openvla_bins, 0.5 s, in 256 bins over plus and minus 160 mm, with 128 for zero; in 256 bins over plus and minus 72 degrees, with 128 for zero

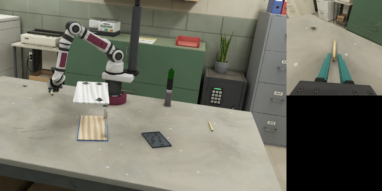R -559 -31 1930, -39 27 88, 90 -6 42, 22. Camera 669, 9 -94 -32

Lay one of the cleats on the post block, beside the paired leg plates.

126 139 133 128 128 128 71
